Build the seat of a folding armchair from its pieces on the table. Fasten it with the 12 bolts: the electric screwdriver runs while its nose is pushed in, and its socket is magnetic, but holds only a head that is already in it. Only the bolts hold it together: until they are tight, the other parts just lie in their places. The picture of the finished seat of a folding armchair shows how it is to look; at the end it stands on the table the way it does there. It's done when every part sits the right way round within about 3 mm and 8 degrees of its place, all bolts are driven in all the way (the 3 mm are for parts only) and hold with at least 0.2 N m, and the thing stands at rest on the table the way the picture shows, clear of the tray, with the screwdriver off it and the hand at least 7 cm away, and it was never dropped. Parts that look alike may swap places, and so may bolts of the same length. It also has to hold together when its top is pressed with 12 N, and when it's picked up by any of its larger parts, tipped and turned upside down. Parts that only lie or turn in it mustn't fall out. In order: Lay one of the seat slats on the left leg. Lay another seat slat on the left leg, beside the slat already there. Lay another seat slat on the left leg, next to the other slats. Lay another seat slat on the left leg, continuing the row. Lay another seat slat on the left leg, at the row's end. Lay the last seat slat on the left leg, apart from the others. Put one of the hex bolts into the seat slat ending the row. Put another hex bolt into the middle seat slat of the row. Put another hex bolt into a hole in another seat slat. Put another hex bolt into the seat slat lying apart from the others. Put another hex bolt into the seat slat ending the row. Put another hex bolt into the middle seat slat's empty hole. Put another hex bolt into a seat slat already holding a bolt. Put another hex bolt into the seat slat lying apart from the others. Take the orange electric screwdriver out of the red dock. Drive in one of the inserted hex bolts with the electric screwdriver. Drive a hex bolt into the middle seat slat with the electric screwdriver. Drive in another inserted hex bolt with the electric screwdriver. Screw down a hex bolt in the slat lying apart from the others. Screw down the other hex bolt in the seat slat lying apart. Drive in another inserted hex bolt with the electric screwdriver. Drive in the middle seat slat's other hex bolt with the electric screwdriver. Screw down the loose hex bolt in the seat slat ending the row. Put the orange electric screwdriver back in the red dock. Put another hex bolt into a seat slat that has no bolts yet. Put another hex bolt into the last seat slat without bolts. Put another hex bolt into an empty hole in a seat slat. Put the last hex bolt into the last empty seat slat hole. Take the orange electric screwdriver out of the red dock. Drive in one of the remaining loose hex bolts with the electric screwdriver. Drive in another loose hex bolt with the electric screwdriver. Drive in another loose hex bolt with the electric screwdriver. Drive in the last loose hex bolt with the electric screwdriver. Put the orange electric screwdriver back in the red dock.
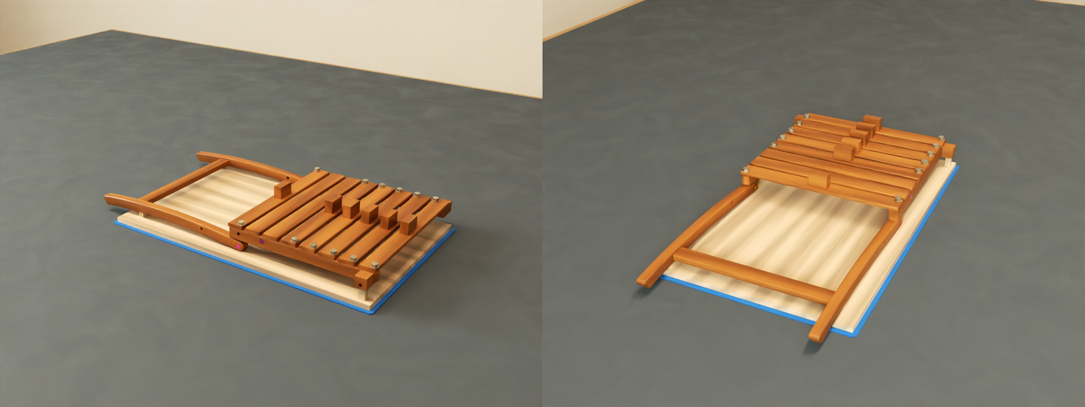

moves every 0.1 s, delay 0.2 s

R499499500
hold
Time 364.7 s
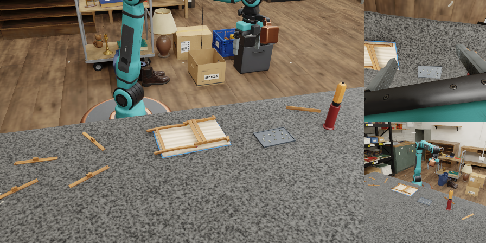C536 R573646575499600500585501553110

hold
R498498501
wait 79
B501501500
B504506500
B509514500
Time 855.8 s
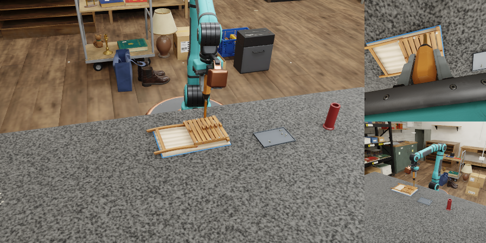C536 R529672539500600500596500527031

R500503501
R500502501
hold
hold
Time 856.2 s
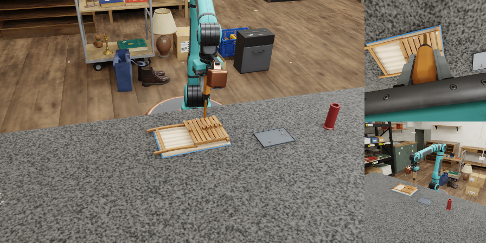C536 R529672539500600500596500527031

hold
hold
hold
R500502501
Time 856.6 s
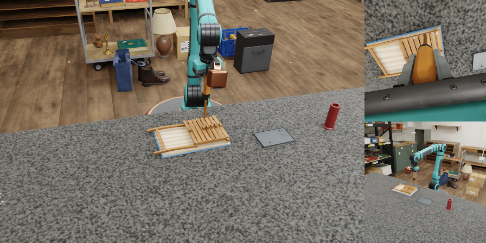C536 R529672539500600500596500527031

hold
hold
hold
hold
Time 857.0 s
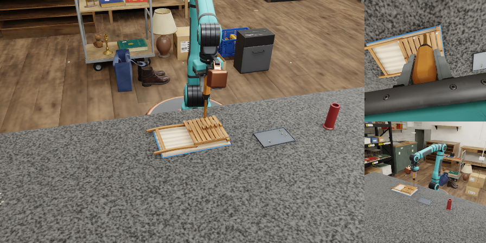C536 R529672539500600500596500527031

hold
R500502501
hold
hold
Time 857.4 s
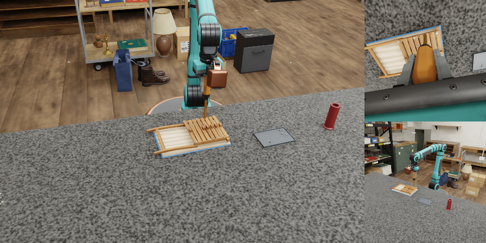C536 R529673539500600500596500527031

hold
hold
hold
hold
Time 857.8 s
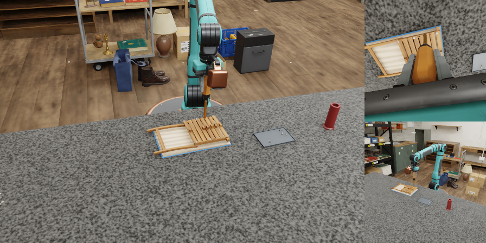C536 R529673539500600499596500528031

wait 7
R500497500
R500485500
R500477500
R500479501
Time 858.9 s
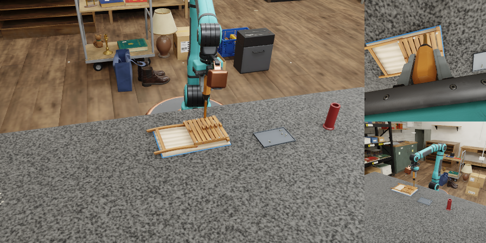C536 R529672539500600500596500527031

hold
hold
hold
hold
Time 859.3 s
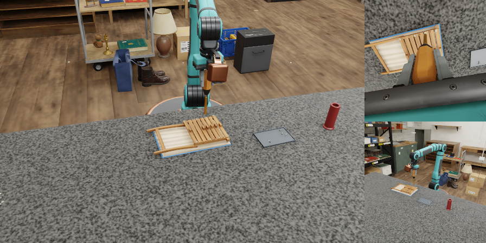C536 R529666539500600499596500527031

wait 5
R501498501
R511498502
R522499503
R527503503
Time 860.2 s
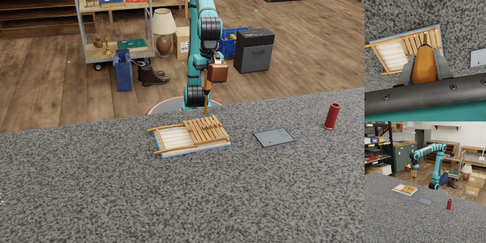C536 R530667539500600500596500527031

R524507503
R514506502
R506502501500500499500
hold
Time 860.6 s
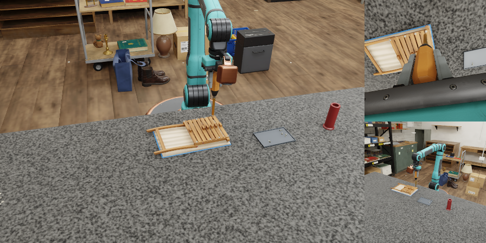C536 R539669539500600500596501527031

hold
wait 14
R499498502
R498498505
R496499508
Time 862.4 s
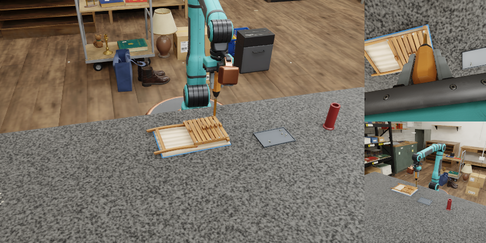C536 R539669539500600500596500527031

R496499508
R497500505
R499501502
R500502501
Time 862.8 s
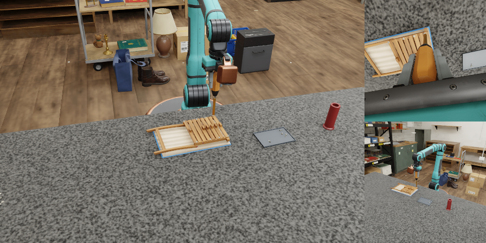C536 R538669541500600500596500527031

hold
R500500502
hold
R500499501
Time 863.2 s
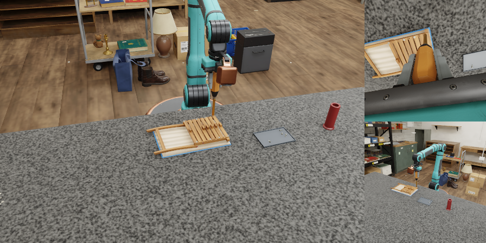C536 R538670541500600500596500527031

hold
hold
hold
hold
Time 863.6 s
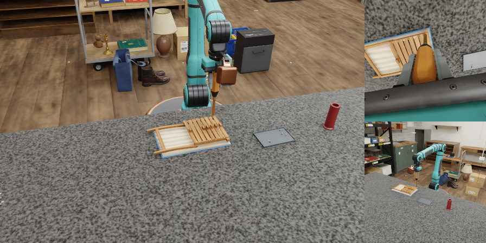C536 R538670541500600500596500527031

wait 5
R500501501
R500502501
R500503500
hold
hold
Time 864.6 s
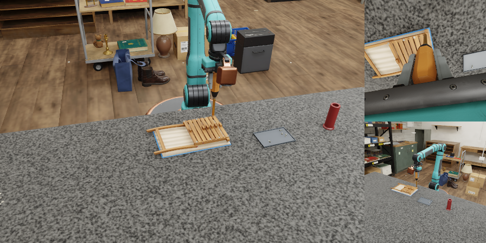C536 R538671541500600500596500527031

hold
hold
hold
R500502501
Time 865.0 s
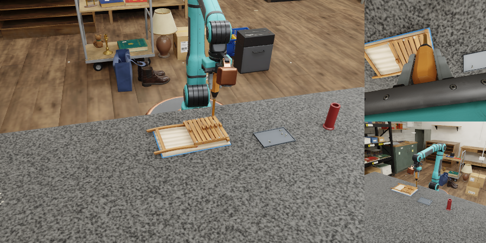C536 R538671541500600500596500527031

hold
hold
hold
hold
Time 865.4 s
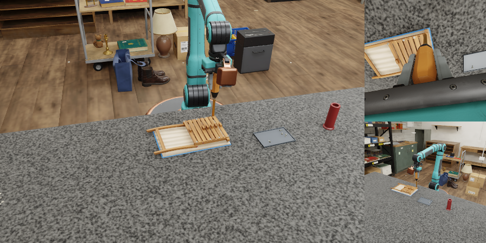C536 R538671541500600500596500527031

R499501501
hold
hold
R500501501
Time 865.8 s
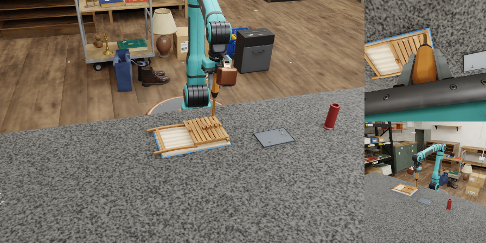C536 R538671541500600500596500527031

hold
hold
hold
hold
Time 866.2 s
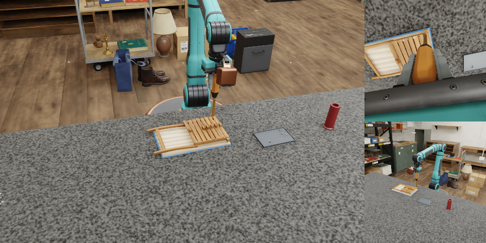C536 R538672541500600500596500527031

hold
hold
hold
R500502501
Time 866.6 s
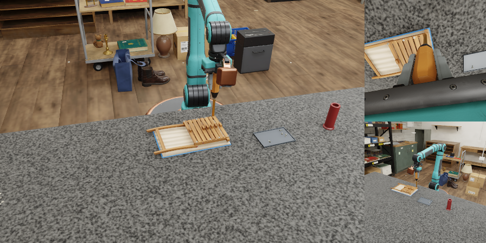C536 R538672541500600500596500527031

hold
R500501501
hold
hold
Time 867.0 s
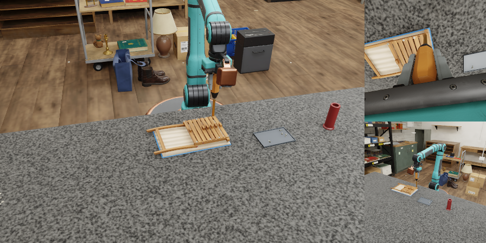C536 R538672541500600500596500527031

hold
hold
hold
R499501501
